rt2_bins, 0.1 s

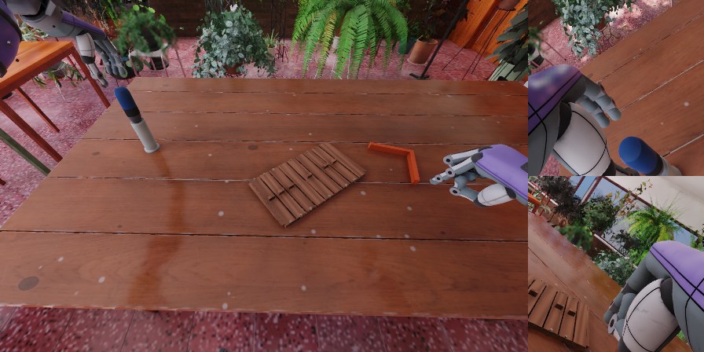R 510 -221 175, 39 38 -84, 59 59 55, 0, tips 21 44 81, 18 47 124, 6 44 74, -10 40 66. L 570 542 245, -3 -7 -100, -97 -26 5, 58, tips 15 -10 124, 21 -83 125, 4 -83 125, -12 -84 122. Base. Head 17 50. Camera 178 23 482, 61 19 -77, 29 -96 0

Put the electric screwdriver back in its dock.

0 126 111 129 128 128 128 255 128 128 128 128 128 128 128 128 128 128 128 128 128 128 128 128 128 128 101 128 128 128 128 128 128 128 128 128 128 128 128 128 128 128 128 128
